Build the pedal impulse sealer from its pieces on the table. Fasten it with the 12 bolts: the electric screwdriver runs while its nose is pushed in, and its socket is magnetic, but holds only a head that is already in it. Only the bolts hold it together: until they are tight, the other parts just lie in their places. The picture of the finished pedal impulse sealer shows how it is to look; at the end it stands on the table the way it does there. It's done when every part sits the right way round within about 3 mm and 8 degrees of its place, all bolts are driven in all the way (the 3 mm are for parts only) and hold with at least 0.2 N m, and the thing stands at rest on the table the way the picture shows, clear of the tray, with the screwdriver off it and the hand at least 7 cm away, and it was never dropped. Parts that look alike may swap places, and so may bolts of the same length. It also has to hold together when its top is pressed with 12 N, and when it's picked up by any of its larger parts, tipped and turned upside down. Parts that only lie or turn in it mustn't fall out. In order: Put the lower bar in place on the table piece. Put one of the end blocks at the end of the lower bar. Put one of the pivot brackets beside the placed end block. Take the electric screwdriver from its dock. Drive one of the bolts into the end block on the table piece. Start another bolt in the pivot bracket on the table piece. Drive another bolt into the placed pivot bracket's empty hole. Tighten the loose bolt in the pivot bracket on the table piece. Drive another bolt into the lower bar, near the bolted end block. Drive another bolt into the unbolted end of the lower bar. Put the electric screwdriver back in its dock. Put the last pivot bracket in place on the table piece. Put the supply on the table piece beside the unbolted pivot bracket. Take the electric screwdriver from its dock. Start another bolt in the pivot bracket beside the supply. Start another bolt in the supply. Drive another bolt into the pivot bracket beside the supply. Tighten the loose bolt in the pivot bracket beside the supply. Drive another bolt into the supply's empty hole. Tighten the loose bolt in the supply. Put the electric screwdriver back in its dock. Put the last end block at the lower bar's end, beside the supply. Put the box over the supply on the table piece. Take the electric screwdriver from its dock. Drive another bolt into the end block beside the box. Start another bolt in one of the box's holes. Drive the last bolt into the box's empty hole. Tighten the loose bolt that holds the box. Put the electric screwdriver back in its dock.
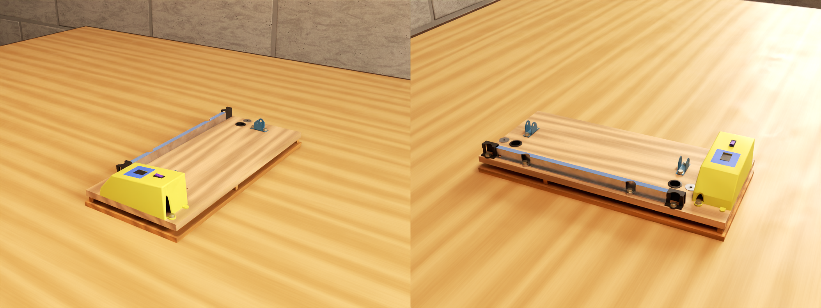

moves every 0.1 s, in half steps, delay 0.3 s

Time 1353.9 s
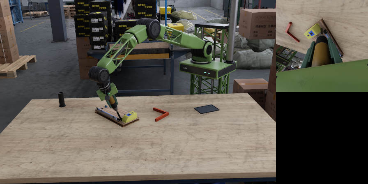C521 R460675641528592528412536469034e516567698

R525432517491480506500
R540444530487474508500
R553462536486470507500
R564474541486468507500
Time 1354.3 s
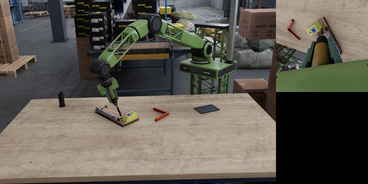C521 R462664642524593527414533461034e521553702

R567488543486468507500
R567494543484468509500
R564500541484470509500
R565502539486470507500
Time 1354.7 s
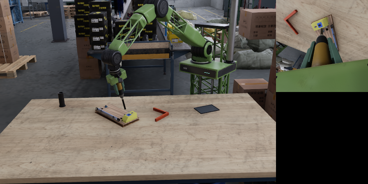C521 R476658652512597519426521436034e533529710

R563504538486470507500
R561510539486470507500
R552520533489476505500
R541530525493486503500
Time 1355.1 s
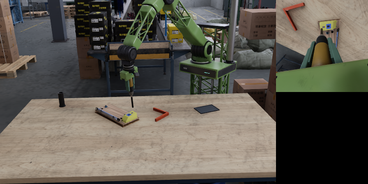C521 R490659660502600509442508419034e544514717

R524536514496492502500
R509530508
R501520503
hold
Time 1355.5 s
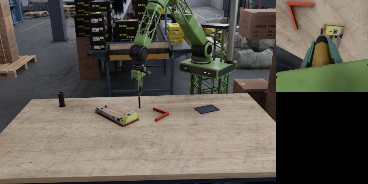C521 R499664666498600503453502412034e547510719

hold
hold
hold
hold
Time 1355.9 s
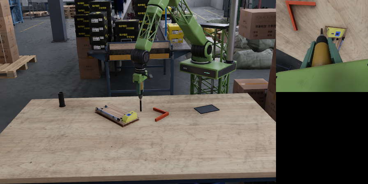C521 R499668666498600502454501411034e546512718

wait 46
R498500499
R495502497
R490506493
R487512491
R485514487
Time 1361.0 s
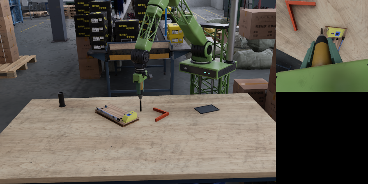C521 R498669666498600502454501411034e546512718

R483514486
R482514488
R483512489
R490508490
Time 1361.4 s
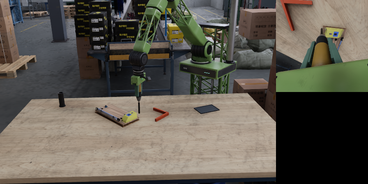C521 R495672663498600502454501411034e543516716

R493504493
R493502495
R497500498
hold
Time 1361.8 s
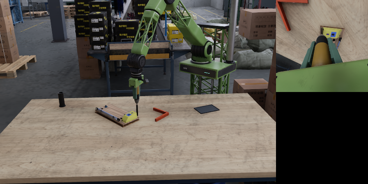C521 R492674661498600502454501411034e541519714

hold
hold
hold
hold
hold
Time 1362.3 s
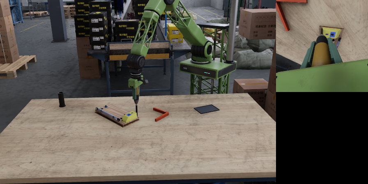C521 R492674661498600502454501411034e541519714

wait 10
R500500500
hold
R500500500
R500500500
R500502500
hold
R500498500
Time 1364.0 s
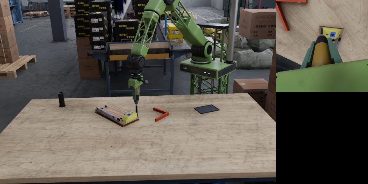C521 R492675661498600502454501411034e541519714

hold
hold
hold
hold
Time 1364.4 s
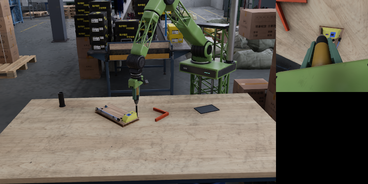C521 R492675661498600502454501411034e541519714

hold
hold
hold
hold
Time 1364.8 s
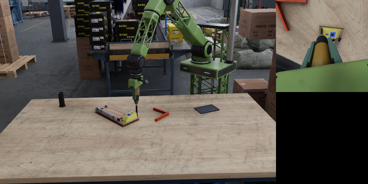C521 R492675661498600502454501411034e541519714

R500502500
R498504499
R499506497
R501508498
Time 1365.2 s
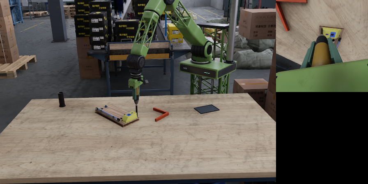C521 R492675661498600502454501411034e541520714

R500508500
R500508500
R500508500
R501510498
